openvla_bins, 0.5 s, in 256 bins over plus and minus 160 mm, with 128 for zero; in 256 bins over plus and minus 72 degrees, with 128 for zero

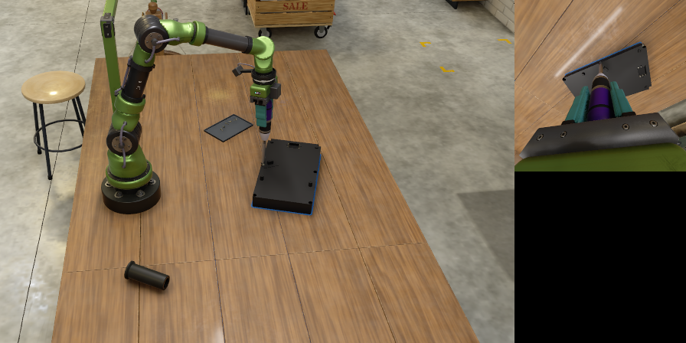R 22 -154 1730, 2 81 58, 38 -55 75, 38. Camera 1902, 3 -79 -61

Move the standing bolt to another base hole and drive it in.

128 131 130 128 128 128 79
